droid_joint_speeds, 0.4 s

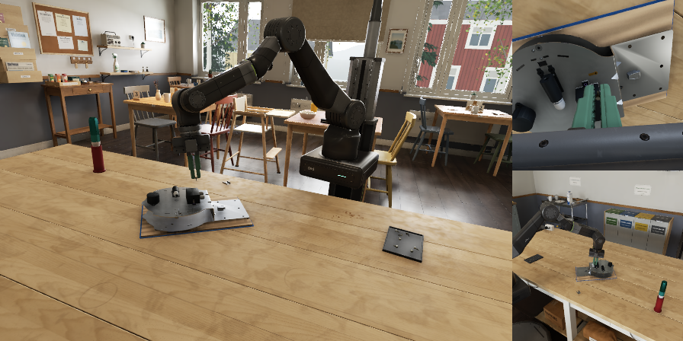R joints 22 59 55 12 68 -69, 645 -264 879, 4 19 -98, -67 73 11, 6. Torso joints 463. Base. Camera 1309 374 1227, -80 -50 -34, -55 84 5

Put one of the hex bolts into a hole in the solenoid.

[0.21, 0.24, -0.37, 0.19, -0.05, -0.69, 0.97, 0.000, 0.000, 0.000, 0.000]
